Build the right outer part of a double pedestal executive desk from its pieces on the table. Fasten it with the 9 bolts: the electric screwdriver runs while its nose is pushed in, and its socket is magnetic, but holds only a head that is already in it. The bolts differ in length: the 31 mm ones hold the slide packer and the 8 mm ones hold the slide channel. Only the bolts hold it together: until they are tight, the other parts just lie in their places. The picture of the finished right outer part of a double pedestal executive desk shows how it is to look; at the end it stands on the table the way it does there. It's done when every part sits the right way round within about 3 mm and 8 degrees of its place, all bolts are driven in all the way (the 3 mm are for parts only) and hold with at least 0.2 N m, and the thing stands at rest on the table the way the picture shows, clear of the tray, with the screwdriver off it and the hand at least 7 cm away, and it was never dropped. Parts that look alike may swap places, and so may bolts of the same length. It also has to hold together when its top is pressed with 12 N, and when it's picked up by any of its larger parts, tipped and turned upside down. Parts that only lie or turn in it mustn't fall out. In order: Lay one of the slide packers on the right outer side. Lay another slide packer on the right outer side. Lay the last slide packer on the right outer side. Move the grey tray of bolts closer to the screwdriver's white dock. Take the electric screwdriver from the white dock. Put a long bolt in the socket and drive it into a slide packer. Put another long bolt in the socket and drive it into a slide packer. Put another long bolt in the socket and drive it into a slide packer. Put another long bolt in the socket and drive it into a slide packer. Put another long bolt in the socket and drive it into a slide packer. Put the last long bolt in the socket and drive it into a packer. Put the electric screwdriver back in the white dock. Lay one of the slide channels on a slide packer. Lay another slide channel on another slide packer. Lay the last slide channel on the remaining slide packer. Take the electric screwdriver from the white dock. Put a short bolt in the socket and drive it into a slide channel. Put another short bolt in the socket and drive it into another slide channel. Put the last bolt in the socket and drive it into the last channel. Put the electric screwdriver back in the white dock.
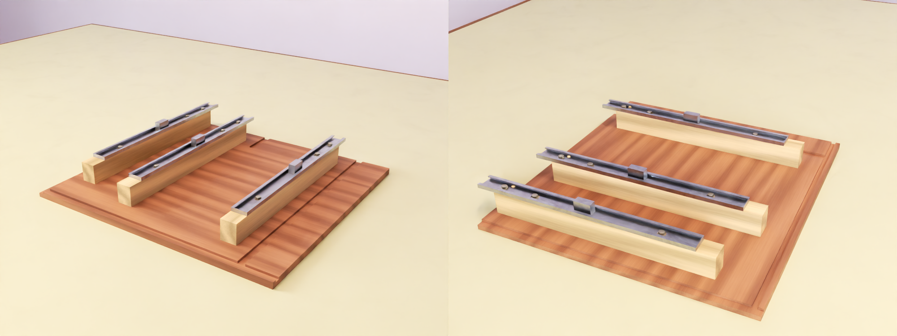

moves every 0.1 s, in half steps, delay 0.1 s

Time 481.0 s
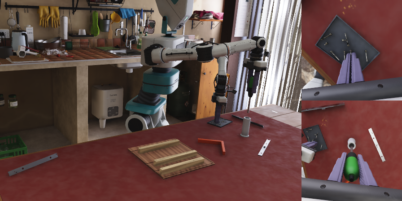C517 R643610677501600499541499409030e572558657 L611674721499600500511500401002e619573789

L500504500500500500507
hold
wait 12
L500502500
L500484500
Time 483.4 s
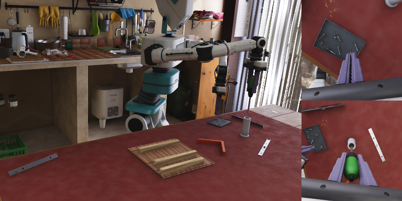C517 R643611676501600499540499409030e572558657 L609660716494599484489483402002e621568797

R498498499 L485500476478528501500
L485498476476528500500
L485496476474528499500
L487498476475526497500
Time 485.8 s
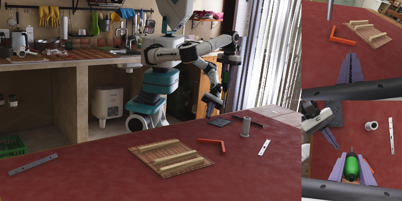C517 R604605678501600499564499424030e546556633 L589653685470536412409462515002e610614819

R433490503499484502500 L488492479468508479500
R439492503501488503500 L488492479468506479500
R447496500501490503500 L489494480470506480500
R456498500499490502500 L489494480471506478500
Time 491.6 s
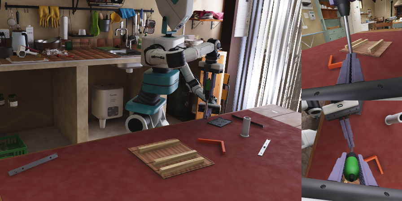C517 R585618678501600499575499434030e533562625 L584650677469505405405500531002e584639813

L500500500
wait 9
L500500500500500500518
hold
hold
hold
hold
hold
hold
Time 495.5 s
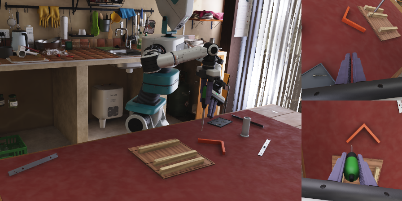C517 R574618636501600500547499412030e501568620 L596658700476562426418446481006e619594822

R482500437499516502500 L512506521529480513500
R482502439499516502500 L512504521527480512500
R483502442500514500500 L512504521528480511500
R485502441498514499500 L512504523528480511500
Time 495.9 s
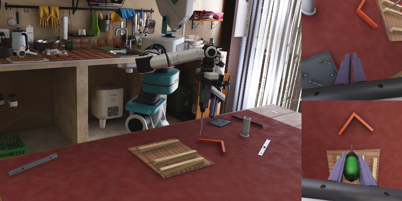C517 R570619622500600499535500406030e496569621 L599659705480575437428445458006e621588819

R485504441498516499500 L513504524527478508500
R487504441500516500500 L513506524525478507500
R485500441500516500500 L512506523525478507500
R482500439498516499500 L512504523526476505500
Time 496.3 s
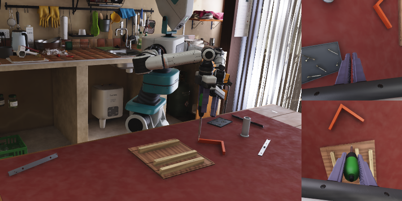C517 R567620609500600500524500403030e495570621 L602660710484585450440451436006e622583815

R482500437498516499500 L512504523526476505500
R482500437500514500500 L512504523526476505500
R484502438499514502500 L513504524525474503500
R484504442497516501500 L512502523523474502500
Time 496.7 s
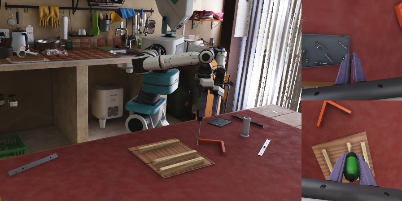C517 R563620595500600500512500401030e495570621 L605661715489593465456464418006e622578810

R485504447498514499500 L512502523524474500500
R487504452498512499500 L513502524524474500500
R490508458500510500500e509492500 L513502524524474500500
R492510465500508500500 L513502524523474497500
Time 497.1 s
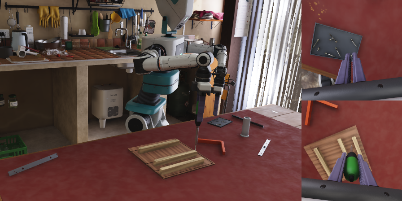C517 R559622584500600499502499400030e497569621 L608661720494598481475480405006e622574804

R494510475497506501500 L512506521521476497500
R494512484497504501500 L511512520520478496500
R497510492500502500500 L509516515515482496500
R499510497 L506522511510488498500
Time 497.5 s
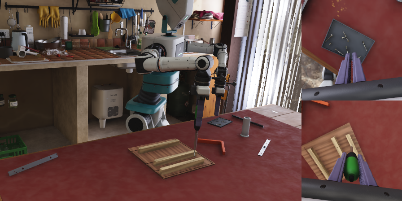C517 R558625579500600499498499400030e497569621 L611663724499600495492495400006e621573798

R501508498 L503526508507492499500
R500506500 L500526504
R500506500 L500522500
R500504500 L500516500
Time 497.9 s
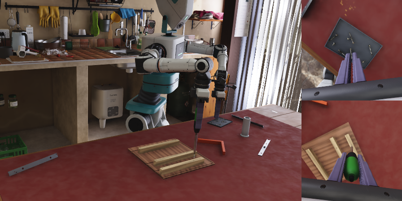C517 R558627578500600499498499400030e497570621 L611669726499600500497500400006e621576796

R500502500 L500510500
R500502500 L500508500
hold
hold
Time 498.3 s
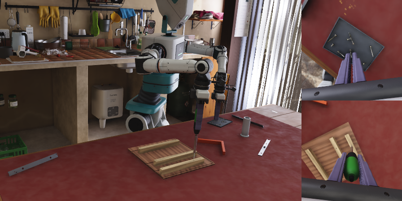C517 R558628578500600499498499400030e497570620 L611671726499600500497500400006e621577796

hold
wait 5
R501502503
R501502503499500502500
R502502501
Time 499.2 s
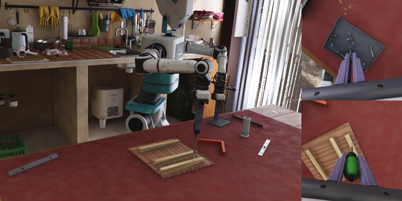C517 R558628578499600499498499400030e497570620 L611671725499600499497499400006e621577796

R502502501
R500502500
R498502499
R497502501
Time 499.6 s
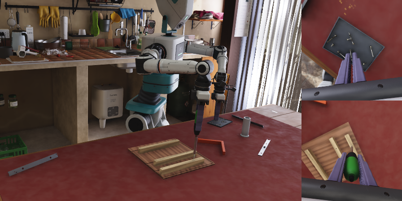C517 R558629578499600499498499400030e498570620 L611671725499600499497499400006e621577796

hold
R499502502
R500504500500500500500
hold
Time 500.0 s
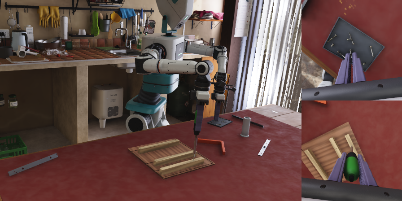C517 R558629578499600498498498400030e497570621 L611671726499600499497499400006e621577796

hold
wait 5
R500498500
R500494500499500502500
R501494503
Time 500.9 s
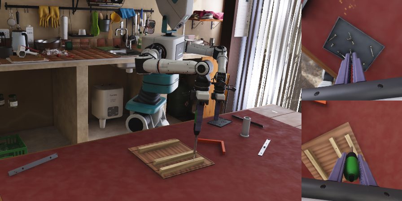C517 R558629578499600499498499400030e497570620 L611671725499600499497499400006e621577796

R503496503
R502500501
hold
R499502502
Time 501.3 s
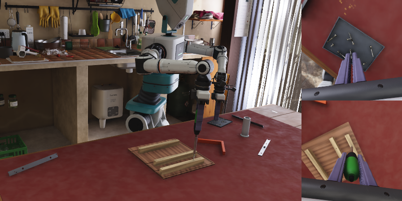C517 R559629579499600498498498400030e497570620 L611671725499600499497499400006e621577796

R499502502
R499502502
R500504500
hold
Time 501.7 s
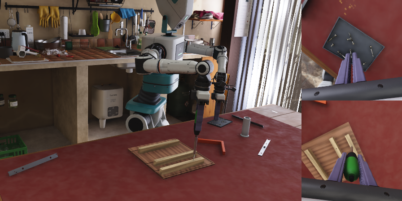C517 R559629579499600498498498400030e497570621 L611671726499600499497499400006e621577796

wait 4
R500500500500500500500
R500496500
R500494500
R502494501
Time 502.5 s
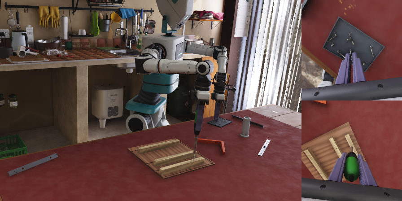C517 R559629579499600498498498400030e497570620 L611671725499600499497499400006e621577796

R504498502
R502500501497500501500
R500502500
R499502502500500500500
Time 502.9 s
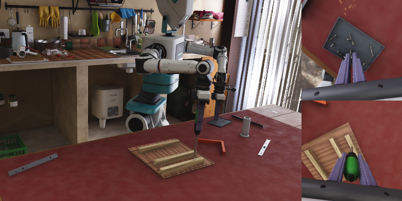C517 R559629579498600497498497400030e497570620 L611671725499600499497499400006e621577796

R499502502
R500502500
R500504500
hold
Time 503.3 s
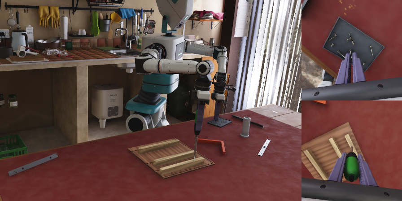C517 R559629579499600497498497400030e497570620 L611671726499600499497499400006e621577796

hold
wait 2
R500500500
R498494499
R498490499
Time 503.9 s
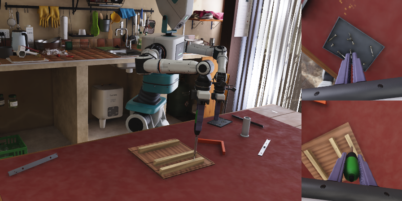C517 R559629579498600497498497400030e497570621 L611671725499600499497499400006e621577796

hold
hold
hold
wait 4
R498496499503500499500
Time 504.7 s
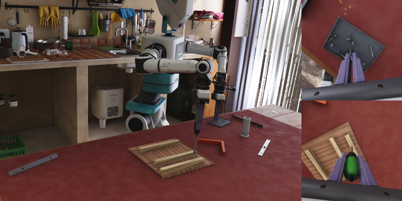C517 R559628579498600497498497400030e497570621 L611671725499600499497499400006e621577796

R497494497503500497500
R497496497
R497500497501500498500
hold
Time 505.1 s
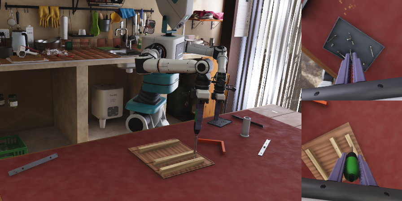C517 R558628578500600499498499400030e497570621 L611671725499600499497499400006e621577796

R500498500
hold
hold
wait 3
R501500503
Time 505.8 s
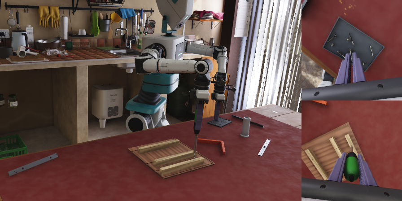C517 R558628578500600499498499400030e497570621 L611671725499600499497499400006e621577796

R502500505
R501502503
R500502500
R500502500
